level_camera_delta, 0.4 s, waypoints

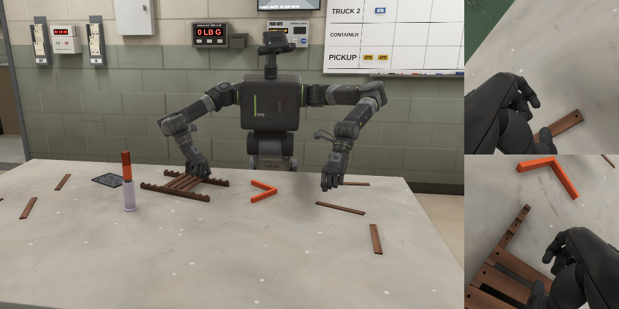R -146 576 1465, -15 99 3, 88 15 -45, 15, tips 17 26 107, 17 68 108, 6 44 74, -10 40 66, -22 39 60. L 333 558 1294, 0 100 1, 54 0 84, 18, tips 17 -24 106, 17 -70 107, 6 -44 74, -10 -40 66, -21 -39 60. Base. Camera 618, 0 31 95, 100 1 0

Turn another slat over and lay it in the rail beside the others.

R500500500500500500501t500500500m500500500r500500500l500500499 L503565498499500500499t500500501i500500500m500501499r500500499l500501500 B500500500
